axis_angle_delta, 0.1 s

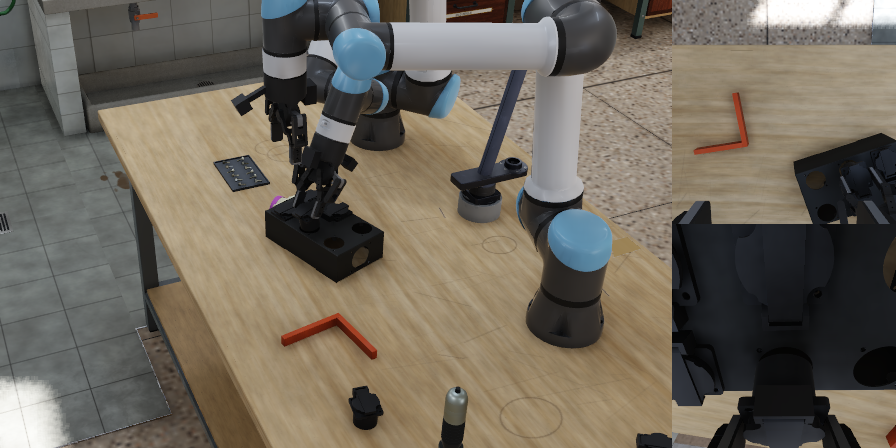R 435 4 892, 41 14 -90, -32 95 0, 49. L 541 148 1124, 0 0 -100, 0 -100 0, 85. Camera 1084 1538 1946, -35 -76 -55, -91 41 2

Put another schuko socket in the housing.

right position: 0.1 0.0 -0.3; gripper: 3.5
left position: 0.0 0.0 0.0
